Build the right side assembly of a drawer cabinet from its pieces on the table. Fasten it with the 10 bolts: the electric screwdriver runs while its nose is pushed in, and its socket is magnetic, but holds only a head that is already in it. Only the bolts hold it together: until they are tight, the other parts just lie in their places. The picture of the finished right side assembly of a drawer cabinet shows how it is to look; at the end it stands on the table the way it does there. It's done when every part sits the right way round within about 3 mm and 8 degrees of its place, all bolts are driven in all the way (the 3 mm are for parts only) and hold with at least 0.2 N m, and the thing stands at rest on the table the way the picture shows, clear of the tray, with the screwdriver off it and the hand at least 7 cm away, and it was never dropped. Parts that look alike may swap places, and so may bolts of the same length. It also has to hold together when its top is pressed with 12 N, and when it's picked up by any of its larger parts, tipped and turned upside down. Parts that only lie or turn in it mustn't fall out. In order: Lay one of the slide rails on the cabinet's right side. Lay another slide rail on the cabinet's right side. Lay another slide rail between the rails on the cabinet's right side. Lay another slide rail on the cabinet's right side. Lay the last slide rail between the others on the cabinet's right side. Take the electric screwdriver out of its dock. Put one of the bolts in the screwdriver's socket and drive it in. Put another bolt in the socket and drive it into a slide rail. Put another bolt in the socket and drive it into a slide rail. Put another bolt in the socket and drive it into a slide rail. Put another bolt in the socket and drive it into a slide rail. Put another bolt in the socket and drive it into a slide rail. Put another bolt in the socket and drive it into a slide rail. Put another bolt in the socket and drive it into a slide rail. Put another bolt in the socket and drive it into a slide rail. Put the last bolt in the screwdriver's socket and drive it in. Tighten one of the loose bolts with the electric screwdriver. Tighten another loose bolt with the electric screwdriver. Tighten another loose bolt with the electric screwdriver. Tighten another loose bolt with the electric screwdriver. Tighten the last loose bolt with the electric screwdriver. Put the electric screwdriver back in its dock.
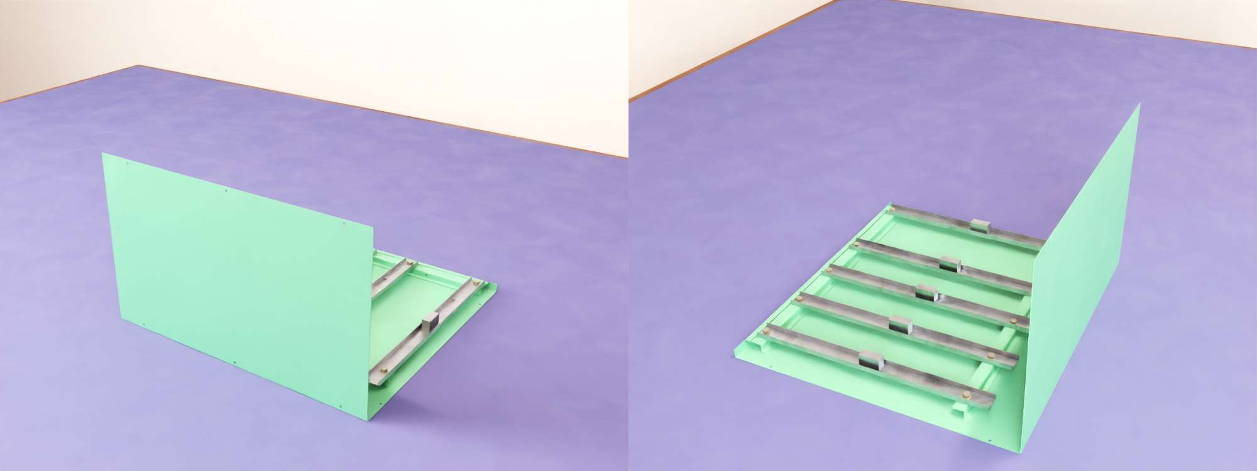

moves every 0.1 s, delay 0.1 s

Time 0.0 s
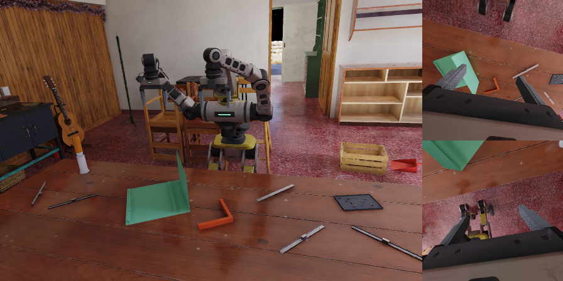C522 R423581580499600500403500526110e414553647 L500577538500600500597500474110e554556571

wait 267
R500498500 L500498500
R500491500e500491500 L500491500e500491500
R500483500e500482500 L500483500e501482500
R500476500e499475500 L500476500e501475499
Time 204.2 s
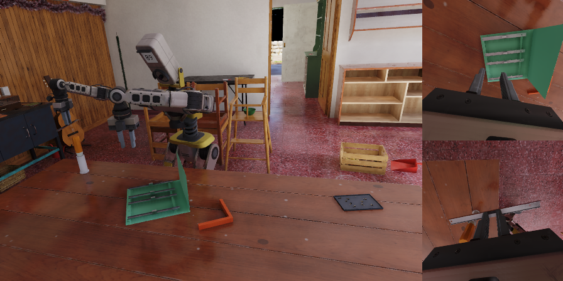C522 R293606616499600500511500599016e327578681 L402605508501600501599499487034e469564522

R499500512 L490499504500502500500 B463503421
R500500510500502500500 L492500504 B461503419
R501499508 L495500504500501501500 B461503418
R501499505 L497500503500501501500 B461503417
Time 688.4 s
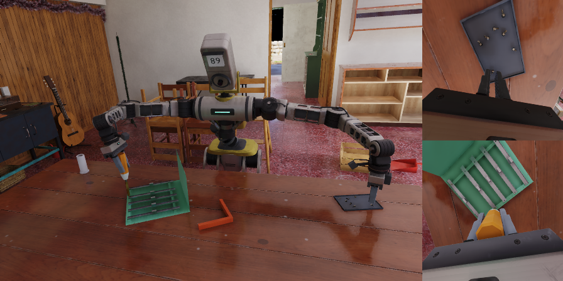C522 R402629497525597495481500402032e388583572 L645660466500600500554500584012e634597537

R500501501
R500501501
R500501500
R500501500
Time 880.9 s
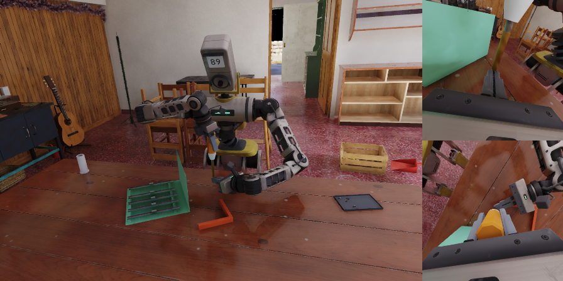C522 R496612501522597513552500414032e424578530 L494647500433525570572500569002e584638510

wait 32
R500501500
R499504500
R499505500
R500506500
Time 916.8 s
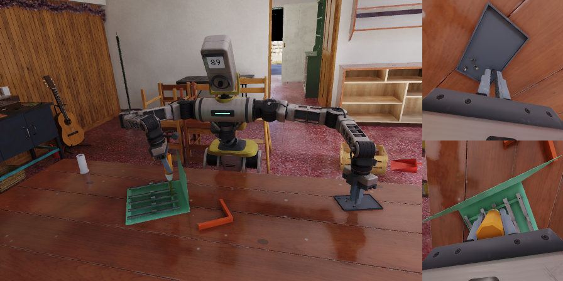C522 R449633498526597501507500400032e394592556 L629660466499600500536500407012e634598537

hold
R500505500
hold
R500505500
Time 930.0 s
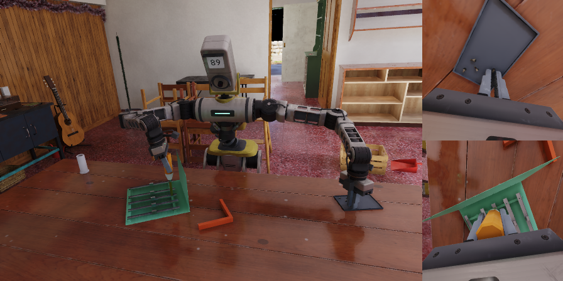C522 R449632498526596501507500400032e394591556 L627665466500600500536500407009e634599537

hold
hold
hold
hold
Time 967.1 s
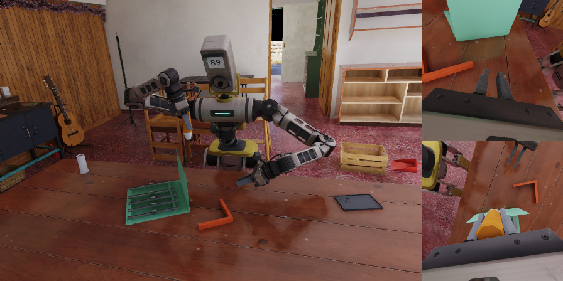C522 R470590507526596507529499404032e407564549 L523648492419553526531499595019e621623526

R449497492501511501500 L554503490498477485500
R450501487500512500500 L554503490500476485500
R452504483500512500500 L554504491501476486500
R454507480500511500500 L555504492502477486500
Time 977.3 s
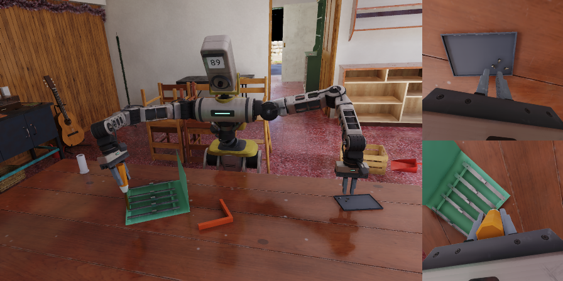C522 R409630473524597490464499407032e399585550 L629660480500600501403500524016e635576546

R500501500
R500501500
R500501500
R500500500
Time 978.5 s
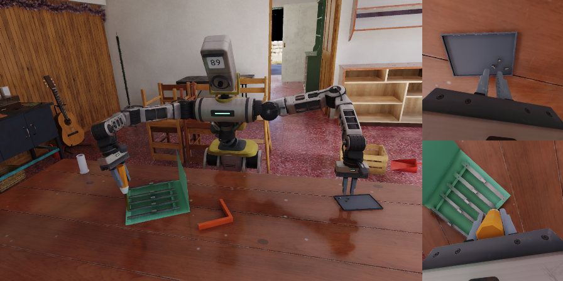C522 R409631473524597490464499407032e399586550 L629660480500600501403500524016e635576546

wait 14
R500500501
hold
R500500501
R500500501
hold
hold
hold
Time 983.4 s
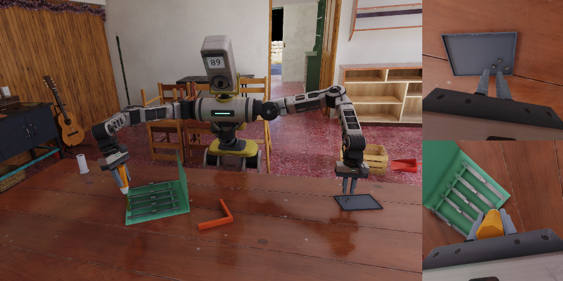C522 R409632473524596490464499407032e398586551 L629660481500600500403500524016e635576546

R500505500
hold
hold
R500505500
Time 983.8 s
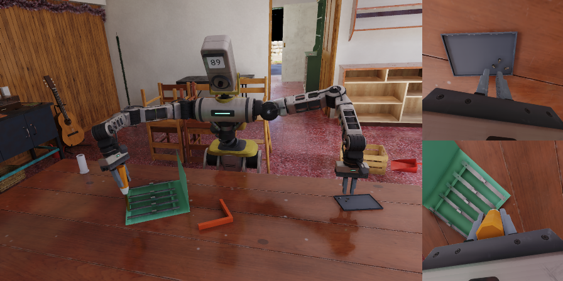C522 R409632473524596490464499407032e398586550 L629660481500600500403500524016e635576546

hold
hold
R500505500
hold
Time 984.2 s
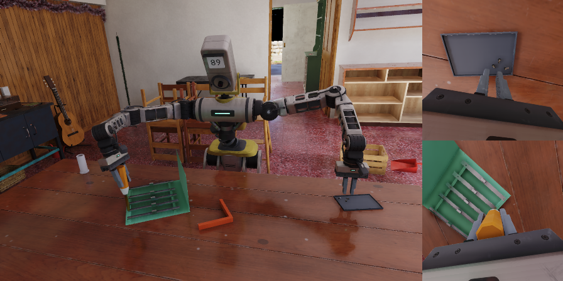C522 R409632473524597490464499407032e398586550 L629660481500600501403500524016e635576546

hold
hold
hold
R500501500
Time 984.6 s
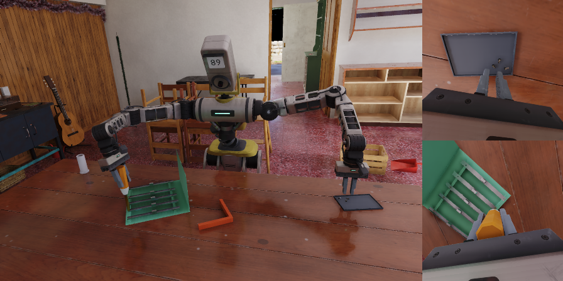C522 R409632473524597490464499407032e398586550 L629660481500600500403500524016e635576546

R500498500
hold
hold
hold
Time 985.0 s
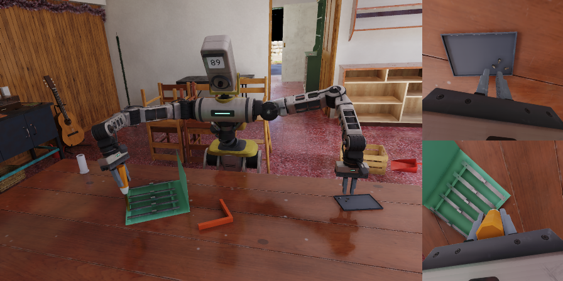C522 R409632473524597490464499407032e398586550 L629660481500600501403500524016e635576546

hold
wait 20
L500502499
L500504499
L500504499
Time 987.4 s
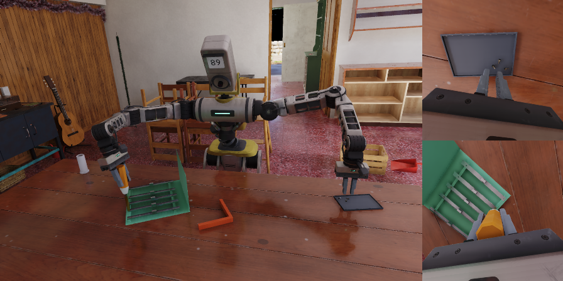C522 R409632473524597490464499407032e398586550 L629660480500600501403500524016e636576546

L500503499
L499503499
L499503499
L500503499
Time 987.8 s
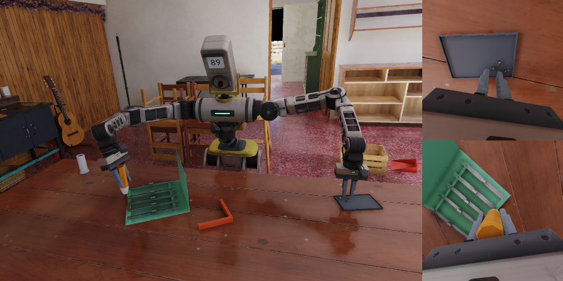C522 R409632473524597490464499407032e398586550 L629662480500600501403500524016e636578545

L500503499
L500503499
L499503499
L499504499
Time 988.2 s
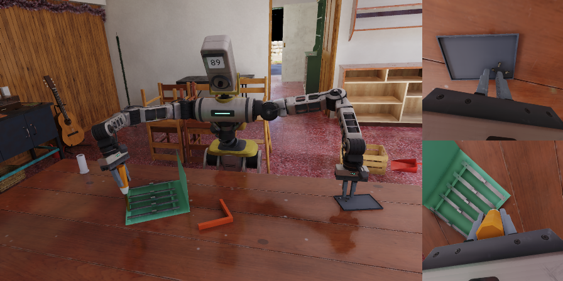C522 R409632473524597490464499407032e398586550 L629663480500600501403500524016e636579545

L500504499
L500503499
L500502499
L500503499
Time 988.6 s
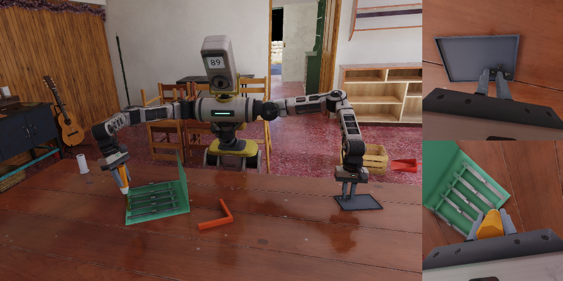C522 R409632473524597490464499407032e398586550 L629664479500600501403500524016e636580545

L500504499
L499503499
L500503499
L500504499
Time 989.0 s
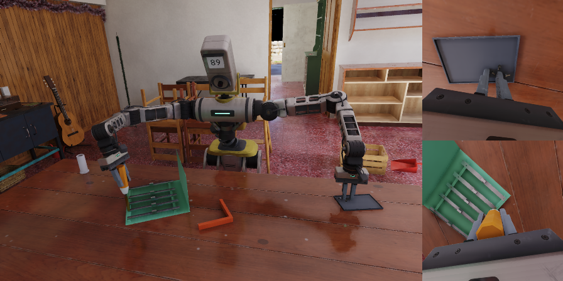C522 R409632473524596490464499407032e398586550 L629665479500600501403500524016e636582544

R500499500500500500500 L500500500
hold
hold
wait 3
L500500500500500500491
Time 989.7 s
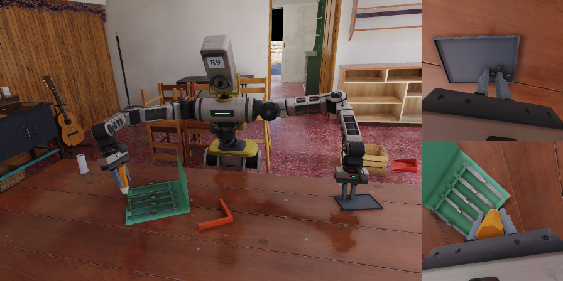C522 R409632473524596490464499407032e398586551 L629665479500600501403500524016e636581544

hold
hold
L503500499
L506499498
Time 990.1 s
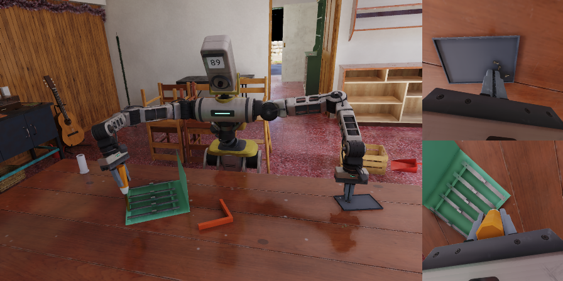C522 R409632473524596490464499407032e398586551 L629665479500600501403500524003e636582544

L507499497
L507499497
L505500498
L502501499500500500512
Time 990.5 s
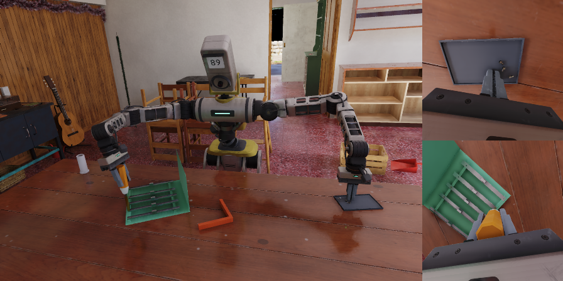C522 R409632473524596490464499407032e398586551 L631665478500600501403500524003e636583544

hold
hold
L500497500
L500493500500499500500
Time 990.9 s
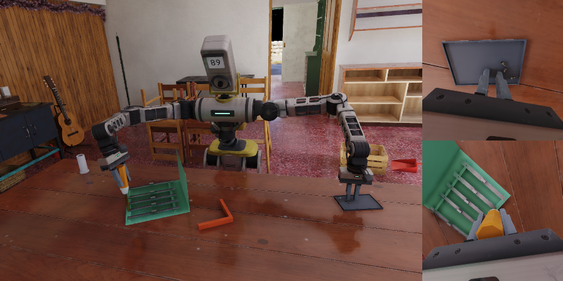C522 R409632473524596490464499407032e398586551 L632665477500600501403500524015e636583544

L500493500500491500500
L499497501500481500500
L498499502500475500500
L498500502500474500500
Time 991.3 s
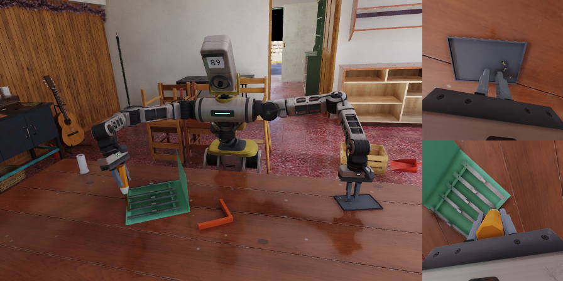C522 R409632473524596490464499407032e398586551 L632663478500600501400500506015e636581544

L498500501500474500500
L499500501500474500494
L499499501500474500500
L498500502500475500500
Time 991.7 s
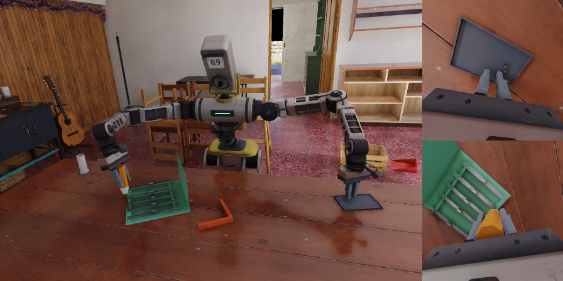C522 R409632473524596490464499407032e398586551 L631663478500600501404500472009e636580544

L499500501500483500500
L500500501500493500500
L500500500
hold
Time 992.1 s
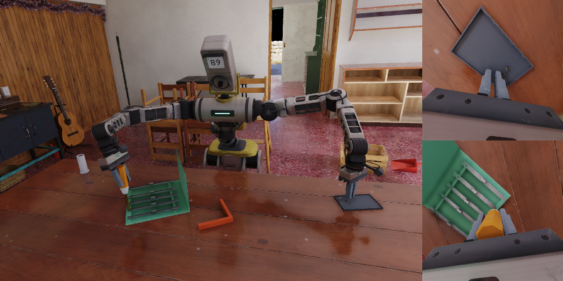C522 R409632473524596490464499407032e398586551 L630663479500600501414500448009e636579544

hold
hold
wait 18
L500499500500505500500
L500498500500511500500
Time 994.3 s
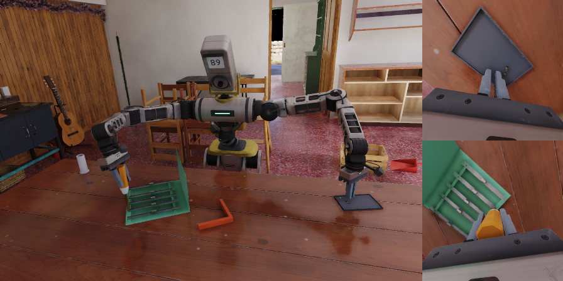C522 R409632473524596490464499407032e398586551 L630663479500600501414500449009e636579544

L499496500500520500500
L497494499500528500500
L496494499500532500500
L494494498500534500500
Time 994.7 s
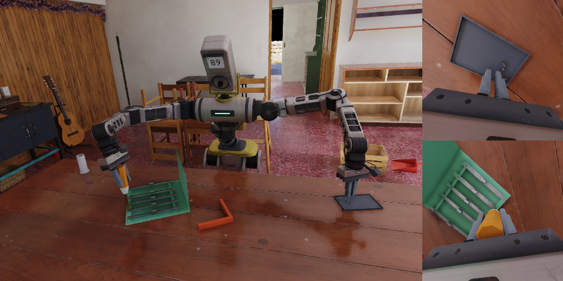C522 R409632473524596490464499407032e398586551 L630661478500600501402500481009e636579545

L493496498500532500500
L493499498500528500500
L494503498500520500500
L496506499500511501500
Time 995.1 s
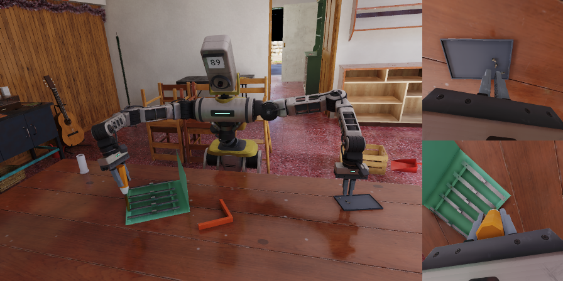C522 R409632473524596490464499407032e398586551 L627659477500600500403500525009e636580545

L498507500
L500506500500501500500
L500504500
L500502500
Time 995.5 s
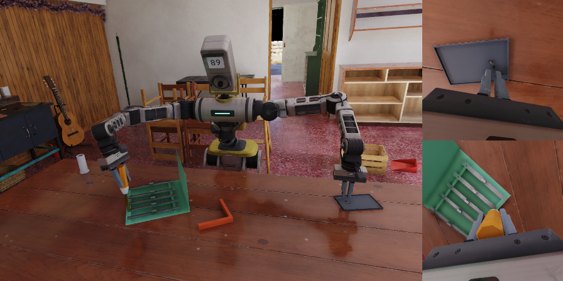C522 R409632473524596490464499407032e398586551 L626662477500600501405499531009e636583544

hold
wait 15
L500501500
L500503500
L500505500
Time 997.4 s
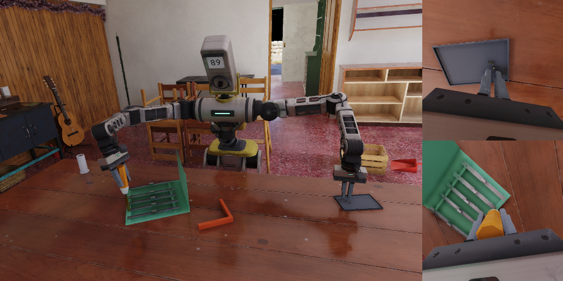C522 R409632473524596490464499407032e398586551 L626663477500600501405499531009e636583544

L500504500
L501504500
L501504500
L500504500
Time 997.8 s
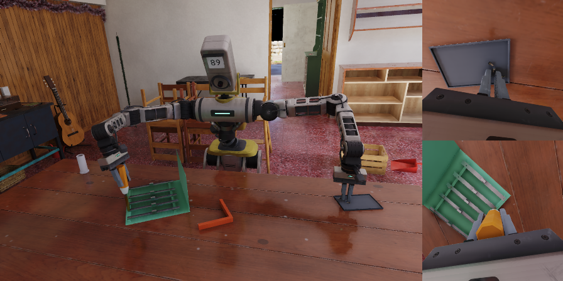C522 R409632473524596490464499407032e398586551 L626665477500600501405499531009e636585544

L500504500
L500504500
L500505500
L500500500
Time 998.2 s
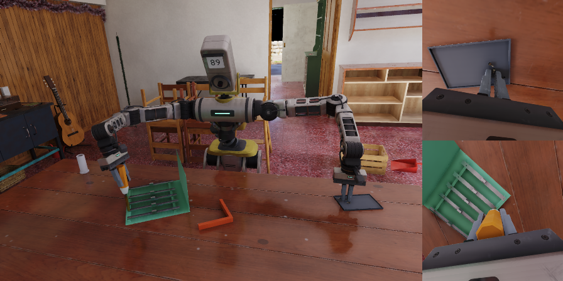C522 R409632473524596490464499407032e398586551 L626665477500600500405500531009e636585544

hold
hold
hold
hold
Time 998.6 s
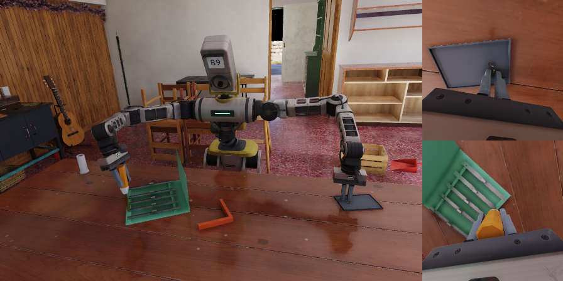C522 R409632473524596490464499407032e398586551 L626665477500600501405500531009e636585544

hold
hold
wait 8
L500500500500500500491
R502500501499500502500
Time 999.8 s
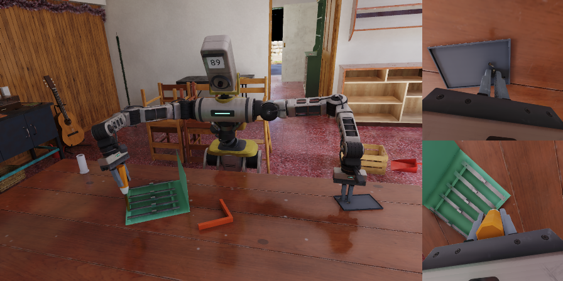C522 R409632473524596490464499407032e398586551 L626665477500600501405500531002e636585544

R506500502498500505500
R511501503497500510500
R515502504497500514500
R517503505496500516500
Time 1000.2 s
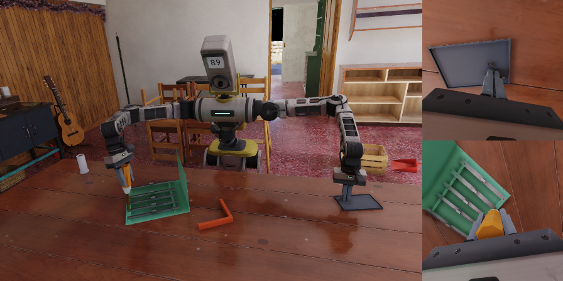C522 R413632474510598486465490407032e397584553 L626665477500600501405499531002e636585544

R517504505495500516500
R517505505495500516500
R516505504496500516500
R513503503497499512500
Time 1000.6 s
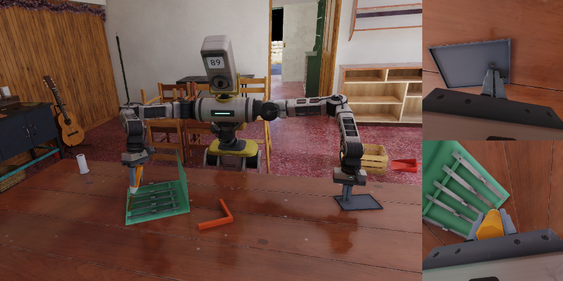C522 R420635476486597479469476408032e397582553 L626665477500600501405500531002e636585544

R510501503497499508500
R507497502498500504500
R505494502
R507492502501500498500
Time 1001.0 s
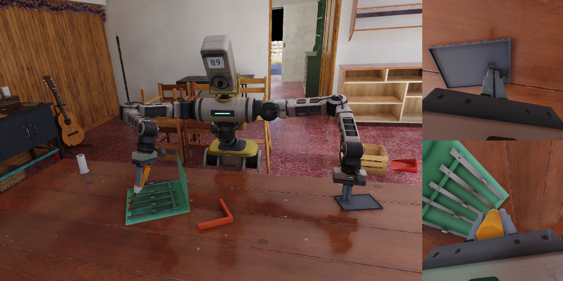C522 R424634477479595477471471409032e398581552 L626665477500600501405500531002e636585544

R510493503502500495500
R508495503
hold
hold
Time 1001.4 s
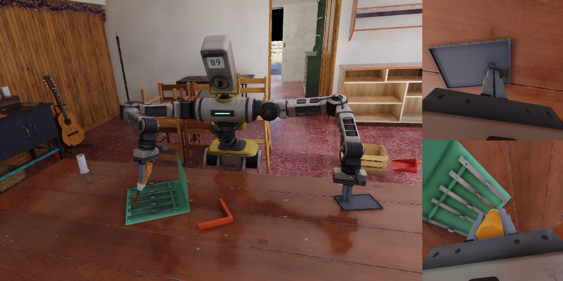C522 R426632478483596478470474408032e398581552 L626665477500600501405500531002e636585544

hold
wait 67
L500497500
L500492500
L492486501499502500500
